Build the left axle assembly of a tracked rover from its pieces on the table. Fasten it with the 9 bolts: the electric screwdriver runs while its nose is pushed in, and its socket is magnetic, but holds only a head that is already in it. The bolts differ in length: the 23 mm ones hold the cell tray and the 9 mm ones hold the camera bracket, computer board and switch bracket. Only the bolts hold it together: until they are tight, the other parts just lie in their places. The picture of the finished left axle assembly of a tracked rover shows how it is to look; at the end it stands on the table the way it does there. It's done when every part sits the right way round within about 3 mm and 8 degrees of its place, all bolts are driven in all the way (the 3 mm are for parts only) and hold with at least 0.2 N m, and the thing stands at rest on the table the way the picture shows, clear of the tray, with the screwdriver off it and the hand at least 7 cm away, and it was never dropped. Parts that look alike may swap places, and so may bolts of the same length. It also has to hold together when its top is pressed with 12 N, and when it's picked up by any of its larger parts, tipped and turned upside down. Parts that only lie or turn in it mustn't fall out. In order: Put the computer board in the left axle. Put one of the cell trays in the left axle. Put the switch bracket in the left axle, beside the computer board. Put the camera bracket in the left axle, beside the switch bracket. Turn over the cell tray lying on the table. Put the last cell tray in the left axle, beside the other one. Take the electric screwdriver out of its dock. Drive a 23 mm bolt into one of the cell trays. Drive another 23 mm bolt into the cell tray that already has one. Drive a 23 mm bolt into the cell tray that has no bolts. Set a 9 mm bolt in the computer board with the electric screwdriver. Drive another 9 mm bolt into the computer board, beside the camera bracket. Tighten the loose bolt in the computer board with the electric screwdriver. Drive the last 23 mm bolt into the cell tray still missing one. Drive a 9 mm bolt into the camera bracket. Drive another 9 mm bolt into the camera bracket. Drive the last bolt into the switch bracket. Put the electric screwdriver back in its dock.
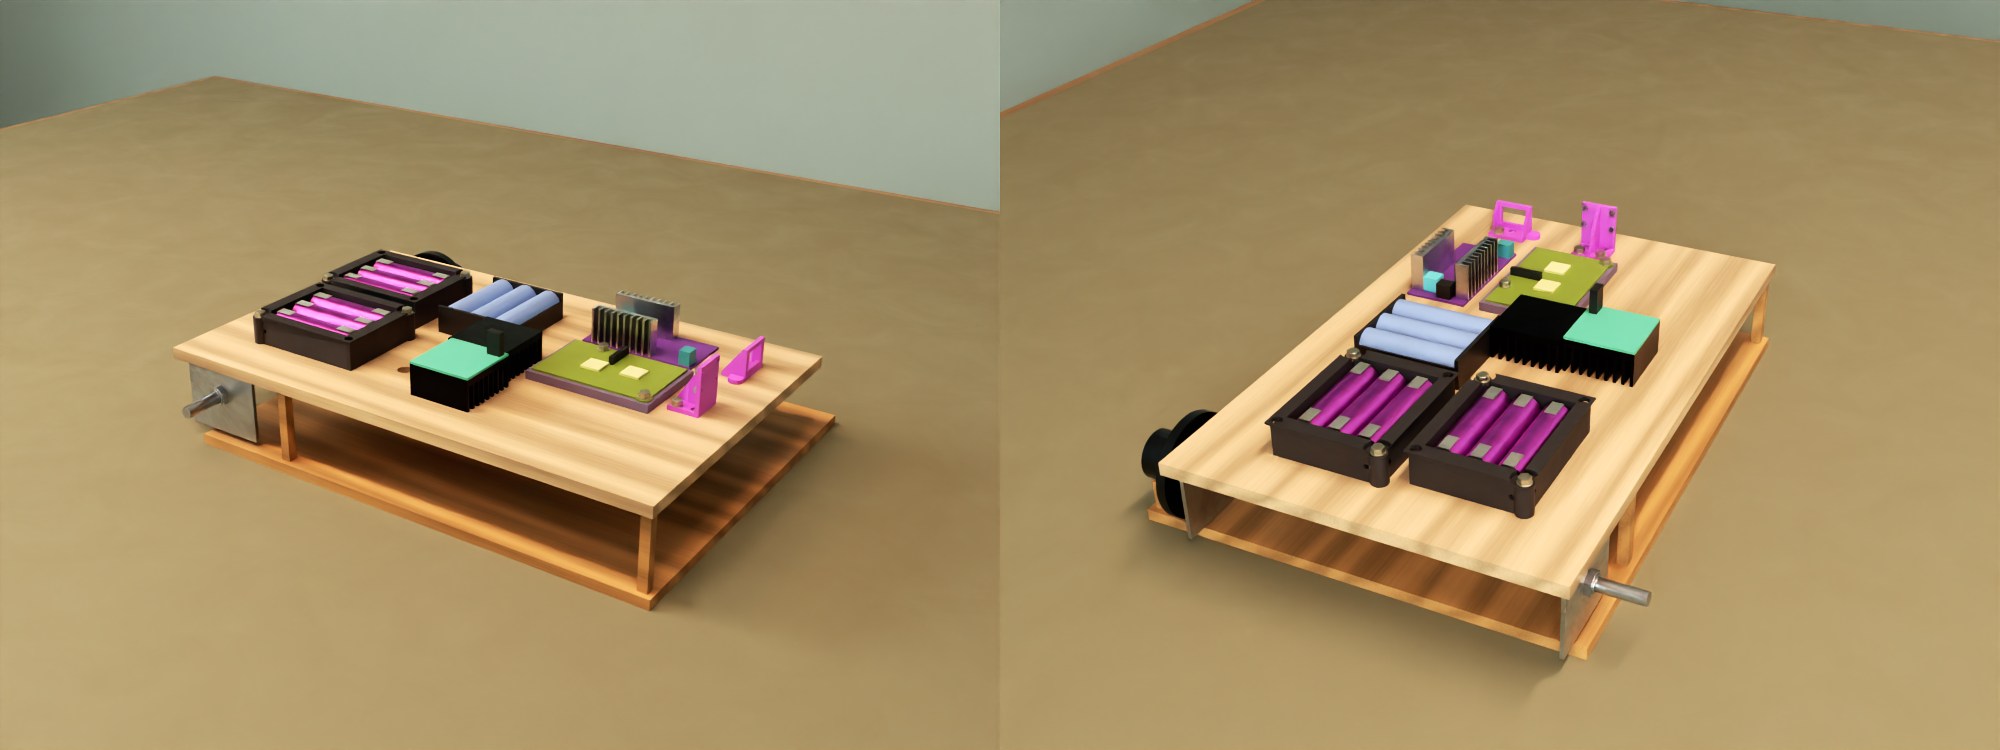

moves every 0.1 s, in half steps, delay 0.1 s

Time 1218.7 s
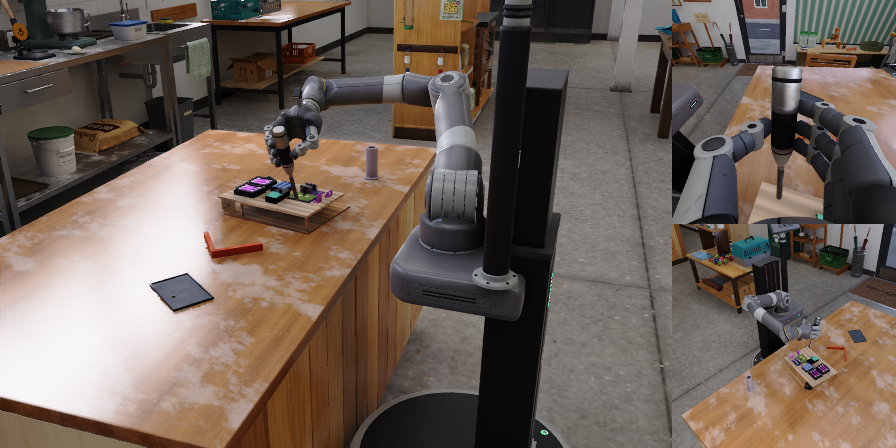C523 R465629673470532410406504533028t500473676i530524678m500524677r470524678e573599688

R546492574476524509500
R543496564480520509500
R532504549486514507500
R519512527492508504500
R508516510496504502500
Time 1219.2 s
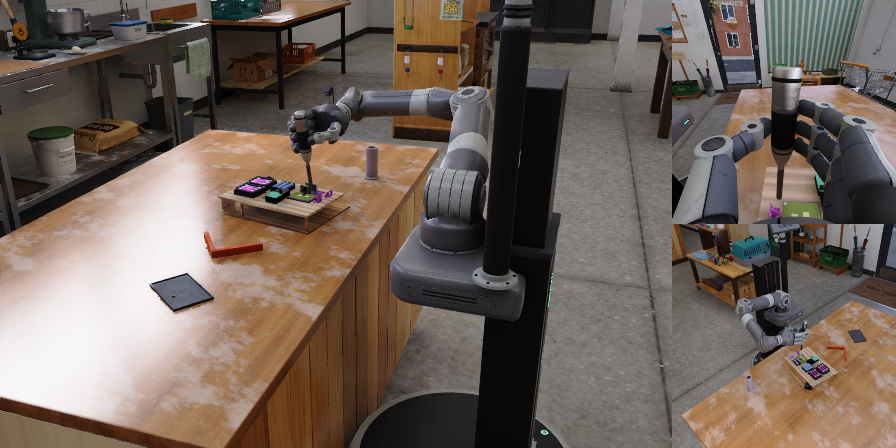C523 R476627693450511414414504551028t500473676i530524678m500524677r470524678e587608688

R502510502
R502504500
hold
hold
hold
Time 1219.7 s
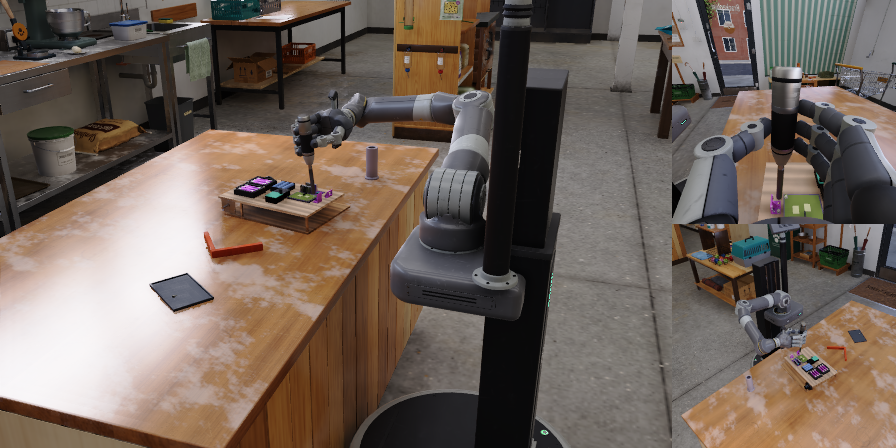C523 R477630694448509415415504553028t500473676i530524678m500524677r470524678e588611688

hold
hold
hold
hold
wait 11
Ri500484494
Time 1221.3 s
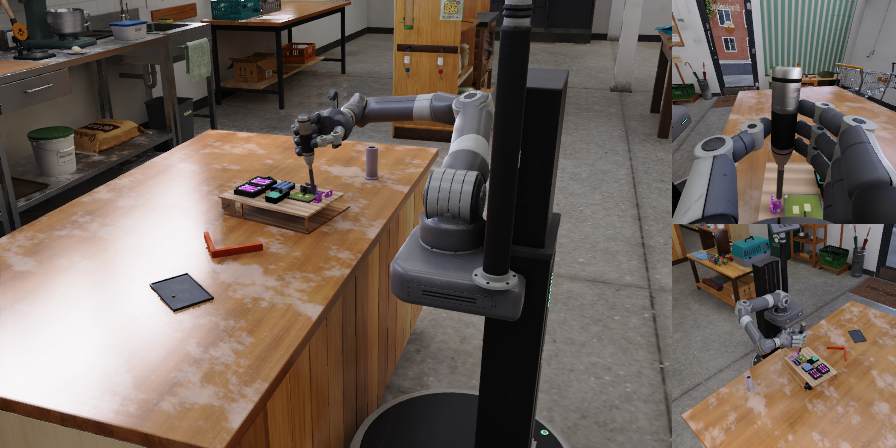C523 R477630694448509415415504552028t500473676i530524678m500524677r470524678e588611688

hold
hold
hold
hold
hold
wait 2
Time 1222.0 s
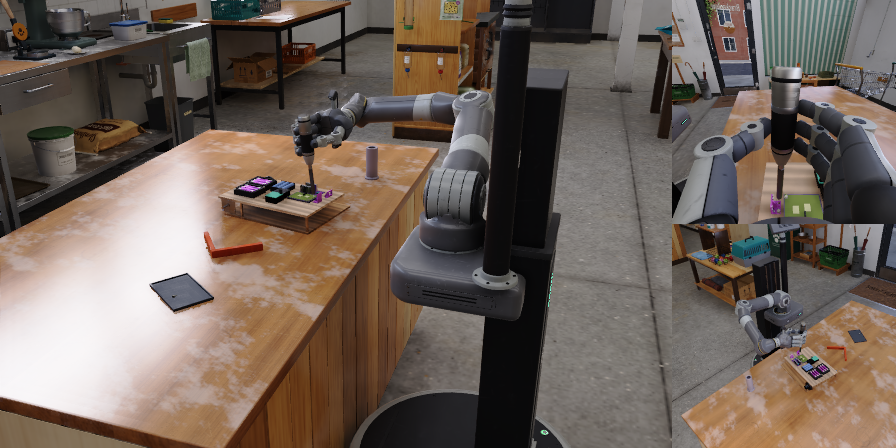C523 R477630694448509415415504552028t500473676i530524678m500524677r470524678e588611688

hold
hold
hold
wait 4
R500502500m500486495
R500510500
